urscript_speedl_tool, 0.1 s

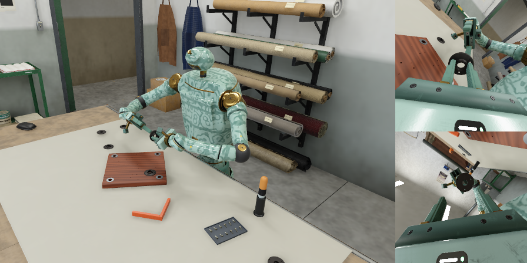R -262 668 1488, 65 6 -75, 49 73 48, 74. L -192 683 1414, -64 22 74, 61 -44 66, 27. Base. Camera 863, 2 42 91, 100 -4 0

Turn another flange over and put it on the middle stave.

speedl(in_tool([0.120, 0.010, -0.184, -0.55, 0.44, -0.37]), a=5) # right
rq_move(83) # right
speedl(in_tool([-0.094, -0.102, 0.034, 0.96, -1.17, -1.32]), a=5) # left
rq_move(255) # left
set_base([0.000, 0.000, 0.00])
